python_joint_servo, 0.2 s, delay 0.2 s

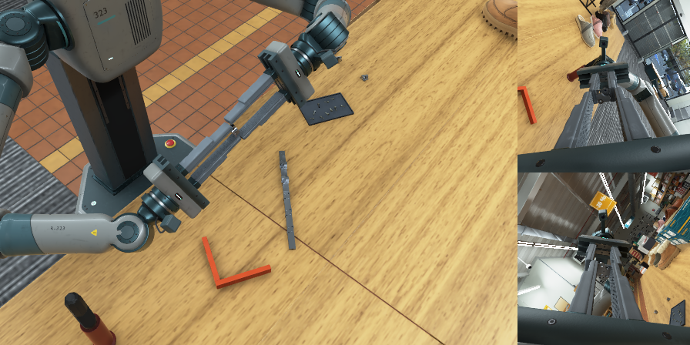R joints 70 57 -76 100 17 46 -45, 621 -138 347, 10 94 33, 43 26 -86, 19. L joints 81 24 -62 90 -59 55 28, 623 -114 356, -10 -94 -33, -43 -26 86, 34. Torso joints 602. Base. Camera 1058 -569 1020, -39 47 -79, 76 65 0
right.servo_j([1.228, 0.989, -1.328, 1.743, 0.298, 0.800, -0.784])
right.gripper.move(0.019)
left.servo_j([1.419, 0.421, -1.080, 1.575, -1.025, 0.957, 0.483])
left.gripper.move(0.034)
torso.move(0.602)
base.move(0.000, 0.000, 0.000)

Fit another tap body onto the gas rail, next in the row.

right.gripper.move(0.000)
left.servo_j([1.415, 0.416, -1.080, 1.572, -1.023, 0.953, 0.485])
left.gripper.move(0.000)
